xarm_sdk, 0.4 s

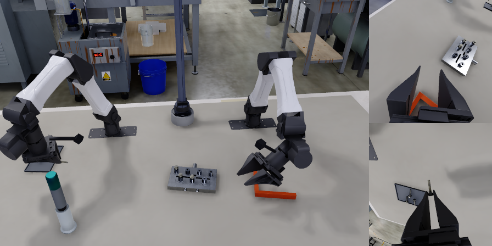R 318 -449 87, -26 -5 -96, 94 20 -27, 14. L 466 160 90, 21 -74 -64, -96 -27 -1, 45. Camera 1211 -80 847, -81 6 -58, 8 100 -1
right.set_servo_cartesian([317.8, -448.9, 87.1, -164.6, -0.3, 101.8])
right.set_gripper_position(154)
left.set_servo_cartesian([466.5, 160.3, 90.2, -179.0, -50.0, -75.4])
left.set_gripper_position(516)

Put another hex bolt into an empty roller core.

right.set_servo_cartesian([365.0, -385.8, 89.3, -162.0, 10.3, 111.9])
right.set_gripper_position(120)
left.set_servo_cartesian([466.4, 160.2, 90.1, -179.0, -50.0, -75.4])
